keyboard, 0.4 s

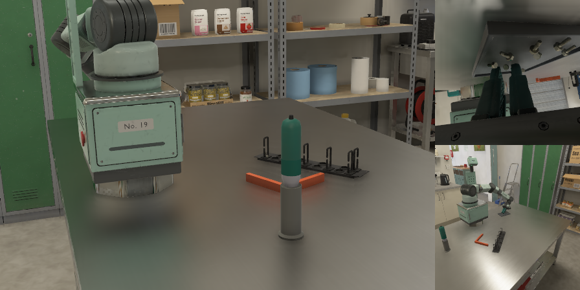R -277 427 1726, 39 59 -71, 88 0 48, 12. Camera 449, -1 26 97, 100 3 0

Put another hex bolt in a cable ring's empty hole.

> x12
